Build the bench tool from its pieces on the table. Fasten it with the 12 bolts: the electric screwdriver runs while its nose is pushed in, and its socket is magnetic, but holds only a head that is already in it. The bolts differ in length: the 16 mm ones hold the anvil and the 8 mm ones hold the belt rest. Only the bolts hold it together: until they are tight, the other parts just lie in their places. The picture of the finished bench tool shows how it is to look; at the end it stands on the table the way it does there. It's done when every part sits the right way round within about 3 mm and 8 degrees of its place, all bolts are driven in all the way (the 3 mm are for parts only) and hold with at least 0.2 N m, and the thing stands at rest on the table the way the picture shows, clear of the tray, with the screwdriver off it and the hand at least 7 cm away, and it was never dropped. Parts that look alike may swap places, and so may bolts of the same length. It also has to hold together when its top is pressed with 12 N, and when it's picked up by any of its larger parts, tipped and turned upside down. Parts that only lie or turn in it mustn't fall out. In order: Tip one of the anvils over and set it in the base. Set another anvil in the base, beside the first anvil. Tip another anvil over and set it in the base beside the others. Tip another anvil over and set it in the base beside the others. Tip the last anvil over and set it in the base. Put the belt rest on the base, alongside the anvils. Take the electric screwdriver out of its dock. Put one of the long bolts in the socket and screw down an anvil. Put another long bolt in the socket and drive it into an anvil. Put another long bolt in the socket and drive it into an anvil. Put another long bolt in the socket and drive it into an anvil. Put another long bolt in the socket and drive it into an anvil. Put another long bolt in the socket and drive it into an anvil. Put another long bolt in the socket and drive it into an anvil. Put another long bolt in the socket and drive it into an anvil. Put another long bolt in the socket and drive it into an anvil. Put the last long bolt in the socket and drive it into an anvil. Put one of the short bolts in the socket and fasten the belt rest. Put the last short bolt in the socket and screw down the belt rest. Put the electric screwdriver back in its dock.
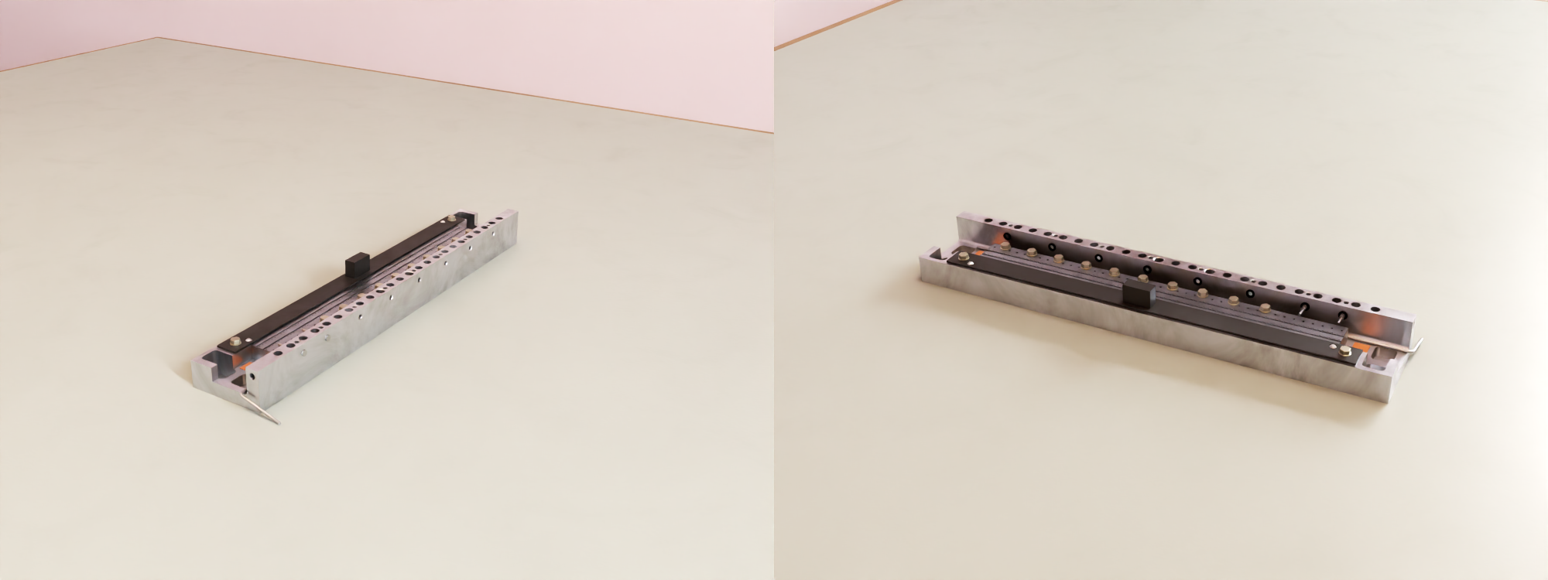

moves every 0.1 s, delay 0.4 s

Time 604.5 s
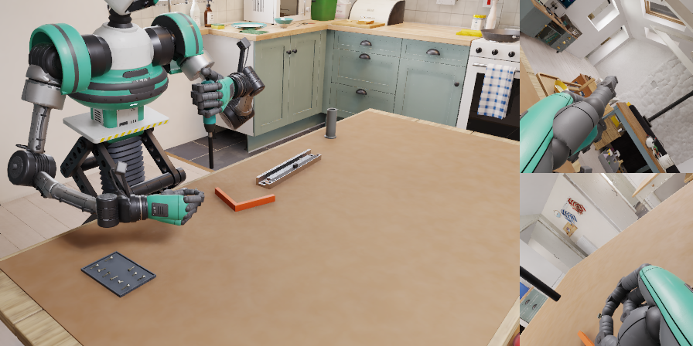C524 R462630522556505583583498444000t517540606i519552608m507545563r490543556l478541551e349628547 L454566525405498470470499595000t565405579i522450585m505453584r489456582l470444581e480613634

R511493511507498494500
R506488506504499496500
R502488503
hold
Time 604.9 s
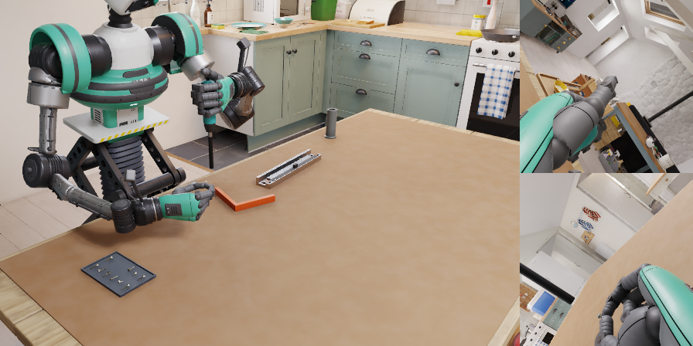C524 R467628528552488585585497447000t517540606i519552608m507545563r490543556l478541551e356631552 L454566525405498470470499595000t565405579i522450585m505453584r489456582l470444581e480613634

hold
hold
hold
hold
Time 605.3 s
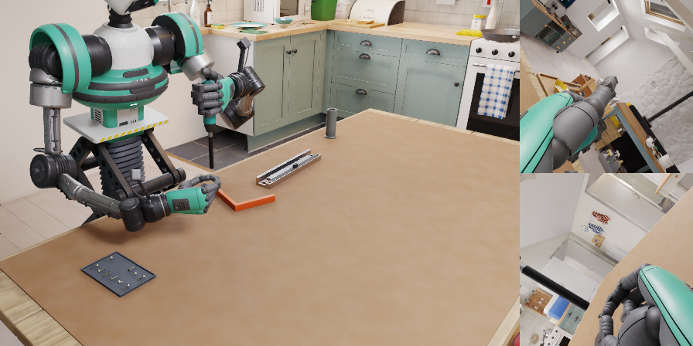C524 R469624530551483585585496448000t517540606i519552608m507545563r490543556l478541551e358631553 L454566525405498470470499595000t565405579i522450585m505453584r489456582l470444581e480613634

hold
hold
hold
R500499500
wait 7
Rt501516489
hold
hold
hold
hold
hold
